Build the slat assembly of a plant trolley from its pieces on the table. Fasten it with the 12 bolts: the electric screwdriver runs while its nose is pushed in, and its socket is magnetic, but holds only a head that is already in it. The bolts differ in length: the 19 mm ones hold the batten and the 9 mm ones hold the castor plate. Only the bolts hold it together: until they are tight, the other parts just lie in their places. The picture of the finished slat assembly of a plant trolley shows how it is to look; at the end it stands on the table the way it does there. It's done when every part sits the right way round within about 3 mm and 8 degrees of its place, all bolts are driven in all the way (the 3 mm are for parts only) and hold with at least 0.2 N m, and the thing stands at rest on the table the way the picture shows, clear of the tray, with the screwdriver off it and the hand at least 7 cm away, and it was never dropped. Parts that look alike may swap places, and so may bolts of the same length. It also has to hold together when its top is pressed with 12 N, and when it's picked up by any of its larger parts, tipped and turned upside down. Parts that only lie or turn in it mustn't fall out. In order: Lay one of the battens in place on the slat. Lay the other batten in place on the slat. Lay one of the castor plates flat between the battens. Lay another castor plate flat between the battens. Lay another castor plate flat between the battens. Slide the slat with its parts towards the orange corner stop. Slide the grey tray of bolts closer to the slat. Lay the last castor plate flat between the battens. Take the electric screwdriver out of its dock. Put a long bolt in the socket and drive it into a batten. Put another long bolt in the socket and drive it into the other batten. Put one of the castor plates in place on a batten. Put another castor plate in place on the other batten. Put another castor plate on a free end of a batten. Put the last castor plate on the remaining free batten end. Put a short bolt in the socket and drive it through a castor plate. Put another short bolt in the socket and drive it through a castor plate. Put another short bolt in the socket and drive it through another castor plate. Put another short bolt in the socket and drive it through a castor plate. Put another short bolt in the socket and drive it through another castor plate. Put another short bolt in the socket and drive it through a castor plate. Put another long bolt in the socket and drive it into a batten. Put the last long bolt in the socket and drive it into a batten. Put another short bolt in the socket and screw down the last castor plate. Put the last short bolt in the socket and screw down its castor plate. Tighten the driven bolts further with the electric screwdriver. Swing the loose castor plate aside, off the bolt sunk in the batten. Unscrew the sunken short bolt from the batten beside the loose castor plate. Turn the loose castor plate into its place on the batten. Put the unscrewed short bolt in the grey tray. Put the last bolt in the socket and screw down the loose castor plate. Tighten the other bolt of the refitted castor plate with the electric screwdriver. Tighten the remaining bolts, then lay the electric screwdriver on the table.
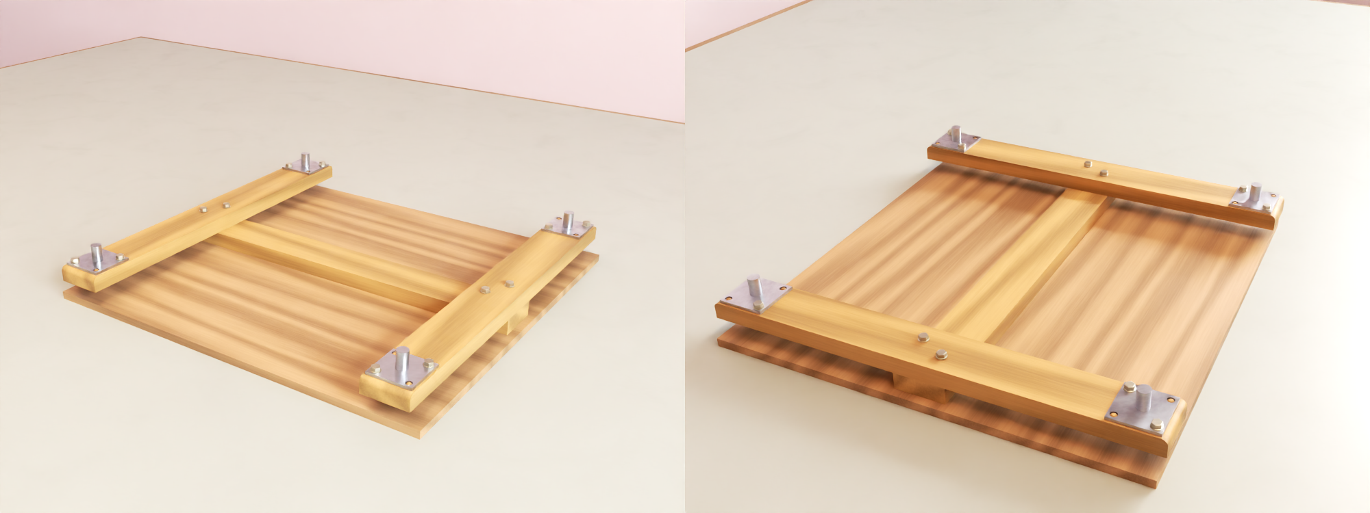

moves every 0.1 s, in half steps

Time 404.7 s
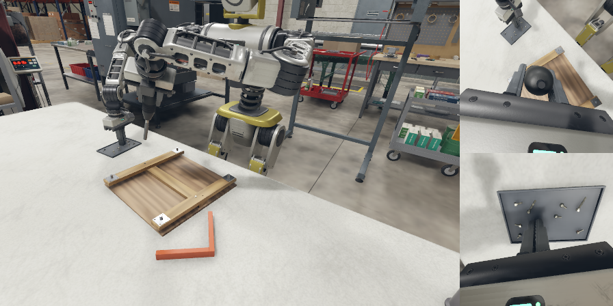C530 R393622478500600500467500406002e395527538 L447554415473576559596525512036e532527386

hold
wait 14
R500500500
R502492501
R501480498500502500500
R503464492499508497500 L500498500
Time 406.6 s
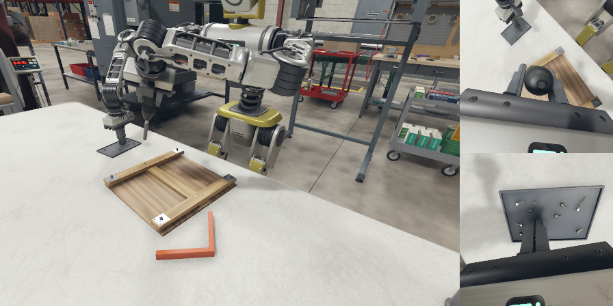C530 R393620478500600500466500406002e395527539 L447554415473576559596525512036e532527386

R504458479499518494500
R504462463499532490500
R504468444500548486500
R506474426501562479500
R505480416501572475500
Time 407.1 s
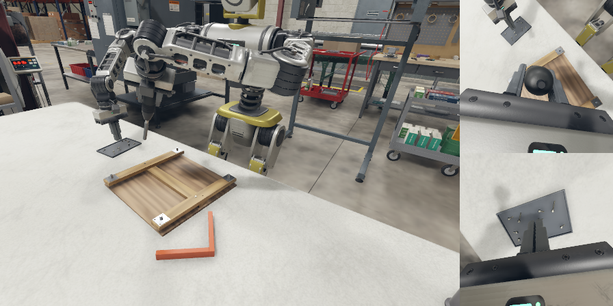C530 R394611466511599498436505423002e394526532 L446554415473576559596525512036e532527386

R506484414504574474500e494504433
R508484415507574474500
R507480417510572473500
R508480418512572472500
R507482417515570472500
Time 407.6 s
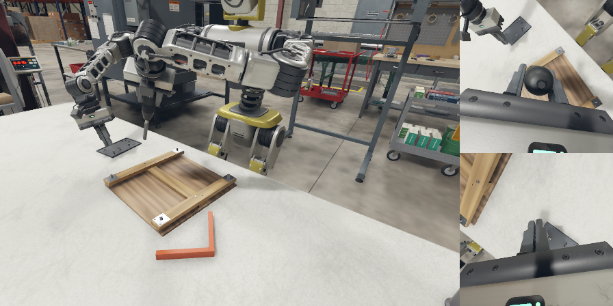C530 R395606443531594490406529481002e394528514 L446554415473576559596525512036e532527386

R509484421519570469500
R515484430522568469500e519510432
R524486442524566468500
R535488458527566467500
R545494476531564465500
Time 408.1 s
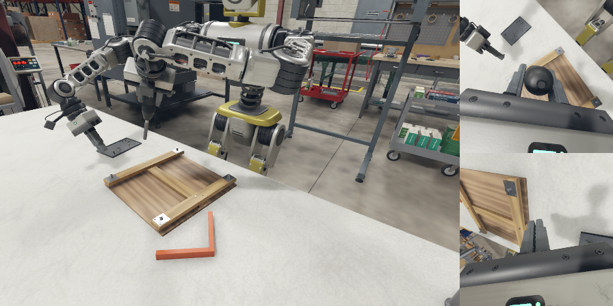C530 R401602426550585484427552545002e398532499 L447555415473576559596525512036e532526386

R553492486534562464500
R560492495536560464500e496502507
R561492496539558463500
R559492496540556461500
R561490496543554461500
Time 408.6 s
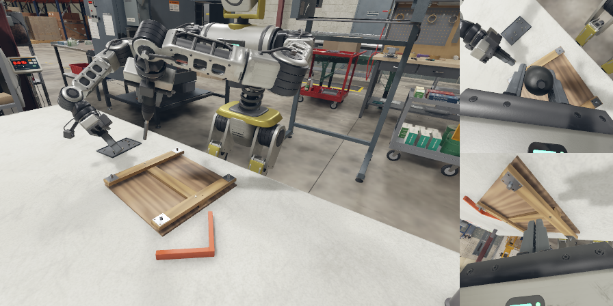C530 R416600424567571478482544588002e398534500 L446554415473576559596525512036e532527386

R563492497545550462500
R564492495548548461500e503528511
R559490496545544462500
R550486496540536466500e503530514
R539478494530526474500
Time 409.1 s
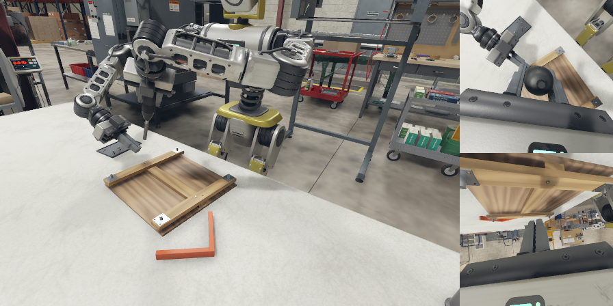C530 R431597422579556473530503595002e398539503 L446555415473576559596525512036e532527386

R528476496519516484500
R517476496510508492500
R509482496
R504488498
hold
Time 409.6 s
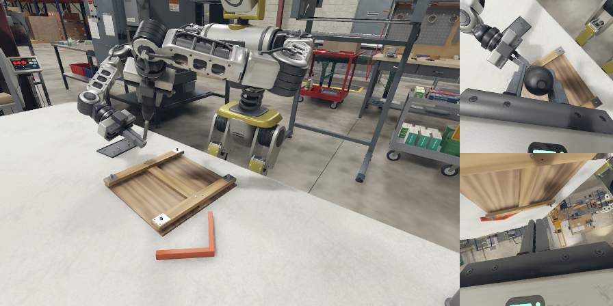C530 R436592421581552473537491593002e398539504 L446554415473576559596525512036e532527386

hold
R500500500
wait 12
L499500502
L500506504
L499510506
L500510504
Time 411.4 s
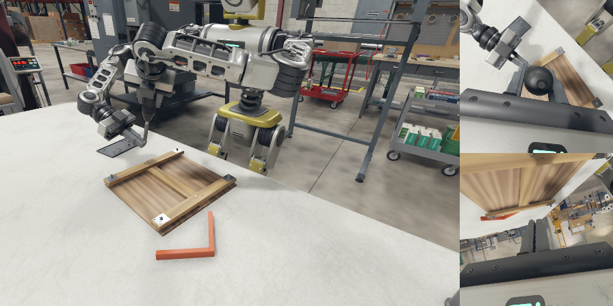C530 R436592421581552473537491593002e398539504 L446556416473576559596525512036e532528386

L499506502500496500500
L498502499501488498500
L498500499506478494500
L498498499511464493500
L498498499515454491500
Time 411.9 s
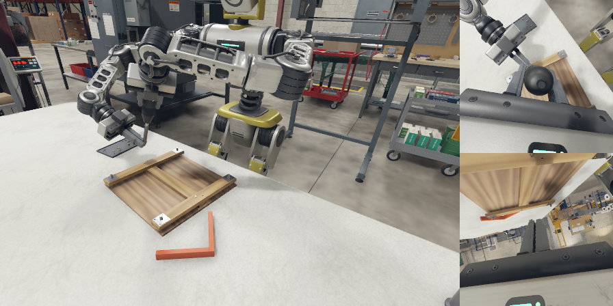C530 R436592421581552473537491593002e398539504 L446557416466575557594522528036e535529385

L497496501515450491500e537496490
L496496500516450489500
L497496498516450489500
L498498496515450491500
L499498497515452491500
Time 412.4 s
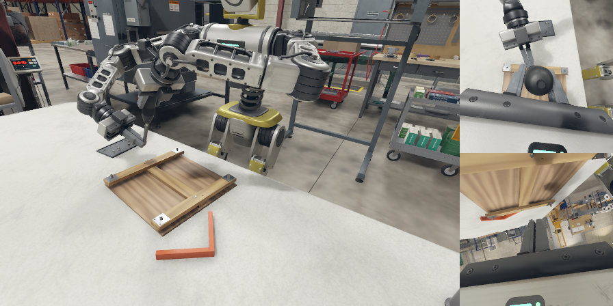C530 R436592421581552473537491593001e398539504 L445557416448572547572507569036e544528383

L499498497516452489500
L498498496516450489500e519476495
L498498496516450489500
L499498497516450489500
R500500500 L499498497511462493500
